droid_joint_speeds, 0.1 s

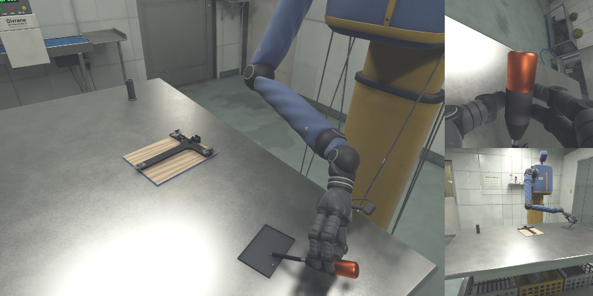R joints 25 12 -85 93 27 -47 60, 616 306 74, 67 47 -57, 68 -10 72, 28, tips 0 -26 176, 15 24 177, -15 24 178. Torso joints 947. Base. Camera 1064 524 669, -48 -69 -54, -82 57 0

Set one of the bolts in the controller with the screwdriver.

[0.00, 0.04, 0.03, 0.03, -0.04, 0.01, 0.01, 0.92, 0.000, 0.000, 0.000, 0.000, 0.000, 0.000, 0.000, 0.000, 0.000, 0.000, 0.000, 0.000, 0.00]
